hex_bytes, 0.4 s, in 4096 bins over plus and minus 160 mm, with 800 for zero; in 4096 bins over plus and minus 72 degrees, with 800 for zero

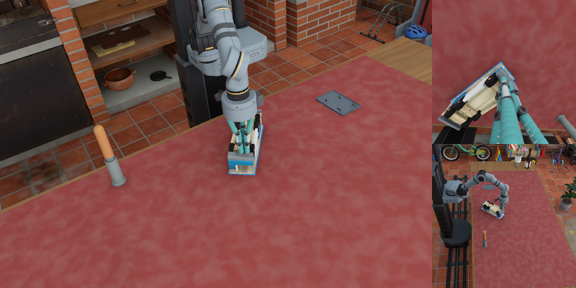R -14 807 958, 0 100 0, -11 0 -99, 6. Base. Camera 906, -8 63 77, 99 13 0

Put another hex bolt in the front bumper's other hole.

7FD7E480D800800800FFF800800800
